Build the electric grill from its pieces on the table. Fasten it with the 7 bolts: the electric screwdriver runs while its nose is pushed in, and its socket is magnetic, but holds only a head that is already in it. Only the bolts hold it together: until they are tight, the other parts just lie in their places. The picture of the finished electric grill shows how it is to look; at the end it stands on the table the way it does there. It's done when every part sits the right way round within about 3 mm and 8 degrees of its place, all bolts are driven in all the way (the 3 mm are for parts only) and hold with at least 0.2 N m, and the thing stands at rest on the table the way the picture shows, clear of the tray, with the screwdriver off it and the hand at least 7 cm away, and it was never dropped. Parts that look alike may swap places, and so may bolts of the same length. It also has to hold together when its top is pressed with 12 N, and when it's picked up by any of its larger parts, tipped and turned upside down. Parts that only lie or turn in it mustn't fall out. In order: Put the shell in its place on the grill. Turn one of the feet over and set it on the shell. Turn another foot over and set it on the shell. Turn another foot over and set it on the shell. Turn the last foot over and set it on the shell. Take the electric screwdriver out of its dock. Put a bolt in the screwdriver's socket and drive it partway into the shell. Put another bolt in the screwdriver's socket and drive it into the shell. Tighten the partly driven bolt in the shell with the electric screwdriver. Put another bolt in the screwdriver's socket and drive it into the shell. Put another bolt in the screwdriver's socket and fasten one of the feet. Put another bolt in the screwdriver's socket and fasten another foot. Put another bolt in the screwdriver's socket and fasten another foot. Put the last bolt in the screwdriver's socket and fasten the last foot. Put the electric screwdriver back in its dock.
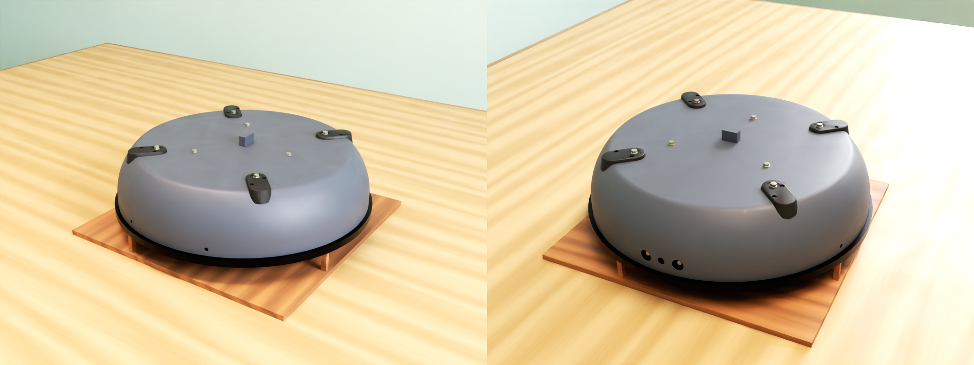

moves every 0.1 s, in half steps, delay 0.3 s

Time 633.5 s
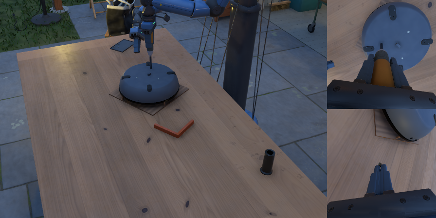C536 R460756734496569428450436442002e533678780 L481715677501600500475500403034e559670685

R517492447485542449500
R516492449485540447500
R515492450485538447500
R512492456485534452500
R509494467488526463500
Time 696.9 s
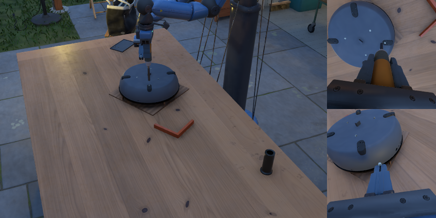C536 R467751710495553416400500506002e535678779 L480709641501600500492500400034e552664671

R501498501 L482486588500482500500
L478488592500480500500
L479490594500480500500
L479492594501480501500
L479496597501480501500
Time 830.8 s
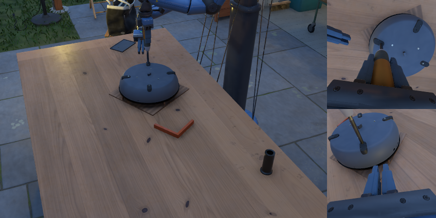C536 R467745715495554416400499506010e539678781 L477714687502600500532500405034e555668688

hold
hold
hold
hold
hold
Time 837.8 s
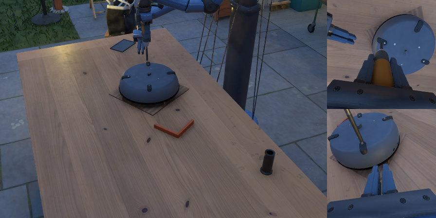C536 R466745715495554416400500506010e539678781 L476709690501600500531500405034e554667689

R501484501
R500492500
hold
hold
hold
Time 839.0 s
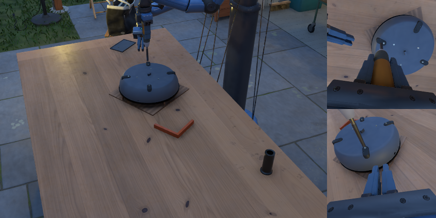C536 R468741713498554416400500502010e540678782 L478710688502600500535500406034e557667691

B493493524
hold
hold
R499500496
hold
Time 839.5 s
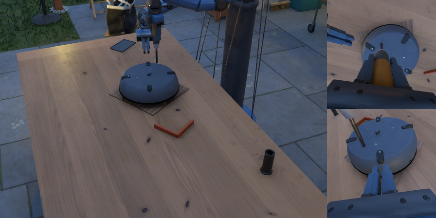C536 R475740707509553416401499489010e537678784 L489709684501600500547500412034e566667695

hold
hold
hold
hold
hold
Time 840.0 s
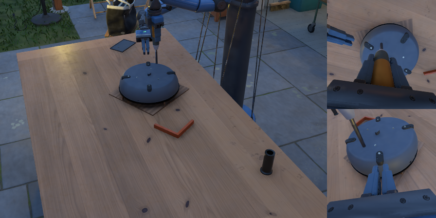C536 R475741705509554416401500489010e537678783 L489709682501600500547500412034e565667695

hold
hold
hold
hold
hold
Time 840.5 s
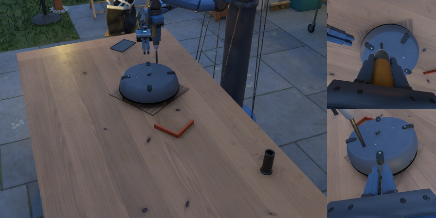C536 R475741706509554416401500489010e537678783 L489709682501600500547500412034e565667695

hold
hold
hold
hold
hold
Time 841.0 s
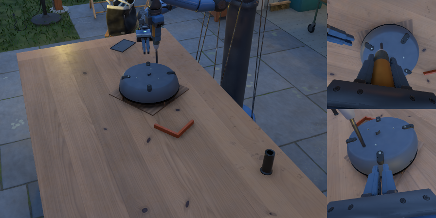C536 R475741706509554416401500489010e537678783 L489709683501600500547500412034e565667695

hold
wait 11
R498500504
R491504519507502500500
R480510534514504499500
R468520555523504498500
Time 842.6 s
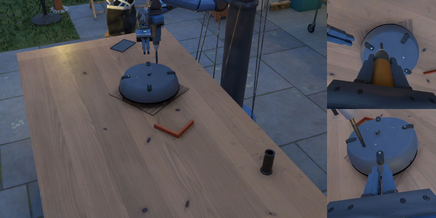C536 R475741706509554416401500489010e537678783 L489709683501600500547500412034e565667695

R457524571530506498500
R452524580535508497500
R449526587536510496500
R452528590536512496500
R453530591538512497500
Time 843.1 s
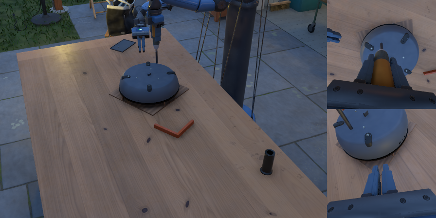C536 R465746722506571430400504495010e535678782 L489709683501600500547500412034e565667695

R453528591539510496500
R450526591539512496500
R450528591539512496500
R451526593538512497500
R451524593538512497500
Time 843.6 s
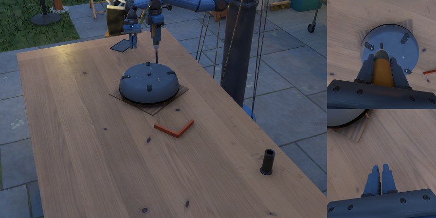C536 R452753747503591458401507508010e525677781 L489709683501600500547500412034e565667695

R453522591538514497500
R453522591539514499500
R453522591539512499500
R455520585536510498500
R460516571530510498500
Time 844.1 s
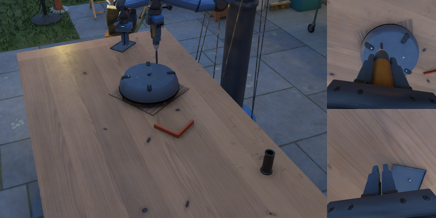C536 R438761772503600492403505523010e511674781 L489709683501600500547500412034e565667695

R471510551522508499500
R481504531516504501500
R492502516
hold
hold
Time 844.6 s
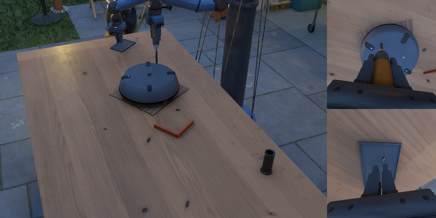C536 R429764789505599515405501531010e497669782 L489709683501600500547500412034e565667695

hold
hold
hold
hold
hold
hold
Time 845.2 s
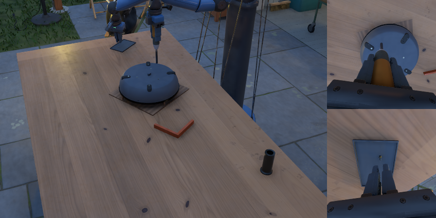C536 R429765790505598517405500531010e496668782 L489709683501600500547500412034e565667695

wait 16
R500504500
R500516500
R499524498
R499524498
R500518500
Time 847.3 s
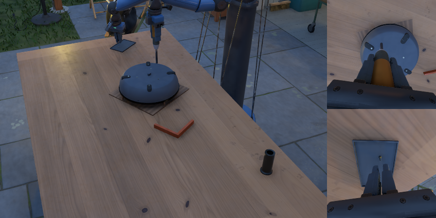C536 R428766790505598517405500531010e494667782 L489709683501600500547500412034e565667695

R503512500
R503508500
R500508500
R500506500500500500490
hold
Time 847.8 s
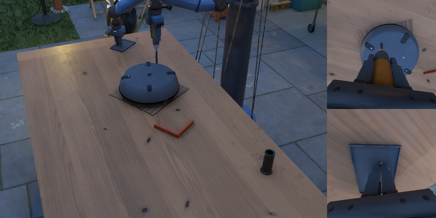C536 R428771790505598517405500531010e488664782 L489709683501600500547500412034e565667695

hold
hold
hold
hold
hold
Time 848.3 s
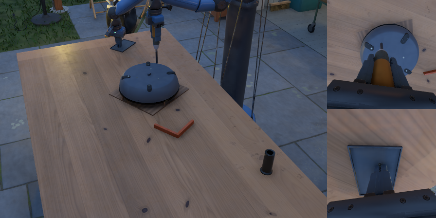C536 R428772790505598517405500531001e487663781 L489709683501600500547500412034e565667695

hold
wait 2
R500496500
R500484500
R501470494497500500500
R507460485492498499500
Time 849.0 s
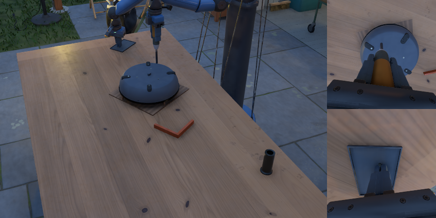C536 R428772790505598517405500531002e487663781 L489709683501600500547500412034e565667695

R518464460479492495500
R533478424463484490500
R540486402453480490500
R541490393449480491500
R543488392445480493500
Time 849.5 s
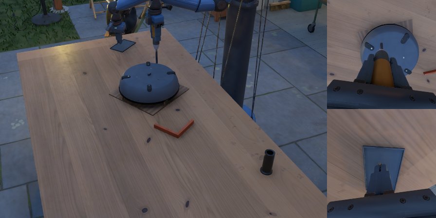C536 R432764780508600501403508524002e499670782 L489709683501600500547500412034e565667695

R542484395446482497500
R543480397447486499500
R543478397447488499500
R543480397447490502500
R542480398448492506500
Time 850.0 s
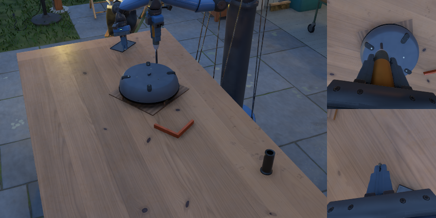C536 R443761754516591461402518502002e504672781 L489709683501600500547500412034e565667695

R540480399449496508500
R538478400450500507500
R538478406454502509500
R535482415458504511500
R528486433466506508500
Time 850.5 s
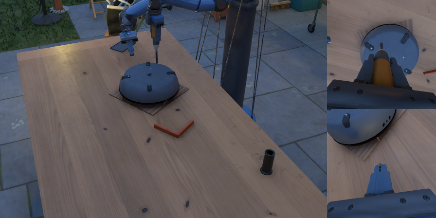C536 R455755723517560422401510486002e510674779 L489709683501600500547500412034e565667695

R517490453476506505500
R510494473488504504500
R503498490496502501500
hold
hold
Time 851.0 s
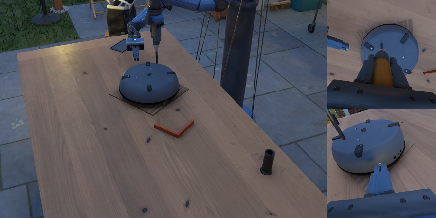C536 R461751706510538408401499489002e511674776 L489709683501600500547500412034e565667695

hold
hold
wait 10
L495496506500498500500
L483492515500496500500
R502500499 L467488526500492500500
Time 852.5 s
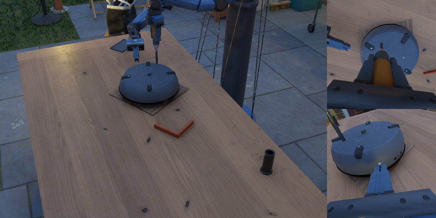C536 R461751706510538408401500489002e511674776 L489709683501600500547500412034e565667695

L449486539500486500500
L435488553500482500500
L426490559501480502500
L426496559501480502500
L435502553501482502500
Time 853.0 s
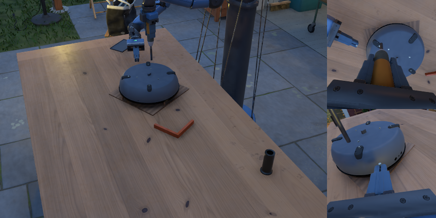C536 R462751706510538408401500489002e511674776 L478707691502600500556499417034e555661698

L448504541500486503500
L466504528500490503500
L482502516501494502500
L494500505
L498498501500500500500
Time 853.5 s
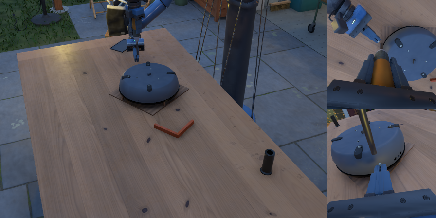C536 R461752706510538408401500489002e511674776 L461709704501600500568500426034e541649703

hold
hold
hold
hold
hold
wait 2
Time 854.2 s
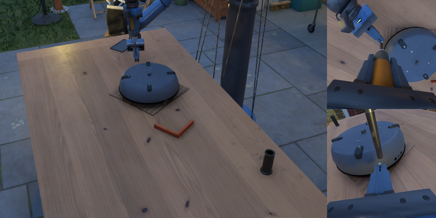C536 R461751706510538408401500489002e511674776 L460709705501600501568500427034e540648703

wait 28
R497492500
R493482498
R496482498
R500486500
R500490500
R500492500
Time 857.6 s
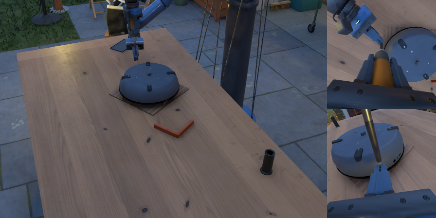C536 R460749706510538408401500489002e512674776 L460709705501600501568500427034e540648703

R502494499
R500496500
R500496500
hold
hold
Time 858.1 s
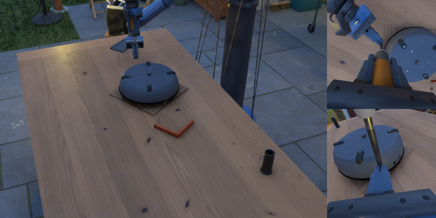C536 R460747706510538408401500489002e514675777 L460709705501600501568500427034e540648703

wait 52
R500500500501500502514
R500500500501500502508
hold
hold
hold
hold
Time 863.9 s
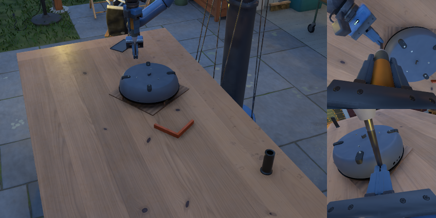C536 R460747706510538408401499489010e515675777 L460709705501600501568500427034e540648703

R501500504
R499498518500498500500
R498490531501492504504 L502494499
R496478535507478517500 L505482496
R496470532514464529511 L513476488
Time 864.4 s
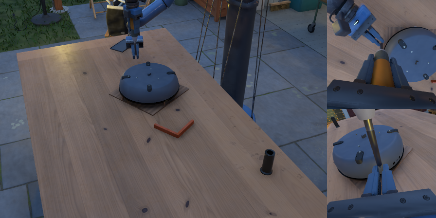C536 R460747707510538408401499489010e515675777 L460709705501600501568500427034e540648703

R493464528517454537500 L534486468
R492462523520450537512 L552496449
R493462520523450538500 L565500440
R494460522526452538507 L570500437
R490458524527452540500 L573502437
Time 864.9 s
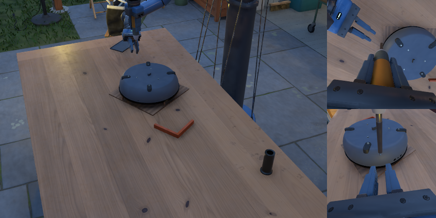C536 R458740715525552419411480459026e514675778 L465706700501600501568500427034e547654700

R487458527528454539508 L574502439
R484456529533456538500 L572506440
R480454530536458538508 L570506439
R477452529537462540500 L564504441
R476448528538466539507 L553500451
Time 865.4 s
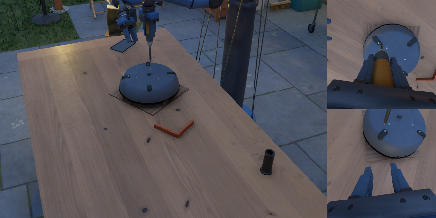C536 R455729722531581450449469420042e513674775 L485707682500600501569501427034e564666694

R476448528539472536500 L541500465
R477454527535478531503 L526500478
R484466522525486521500 L515500489
R491478514515494514500 L505498494
R495490506 L502498496
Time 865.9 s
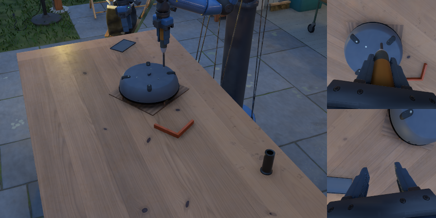C536 R449715730507599490486491401060e514674771 L500708669501600501569500427034e573670691

L502498496
L505498496
L506498495
L506498495
L505498496
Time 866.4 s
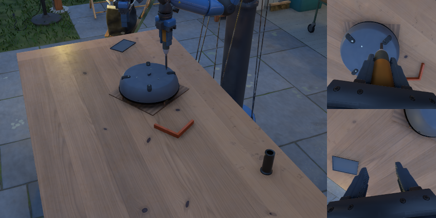C536 R447711732499600500491499400060e514674771 L501708667501600501569500427034e574671691

hold
hold
hold
hold
hold
hold
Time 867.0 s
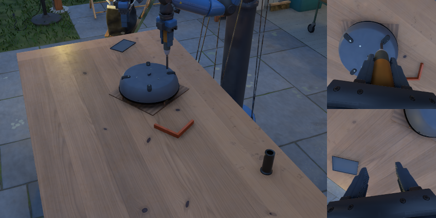C536 R447711732499600499491499400060e514674771 L502709666501600501569500427034e575671691

hold
hold
hold
hold
hold
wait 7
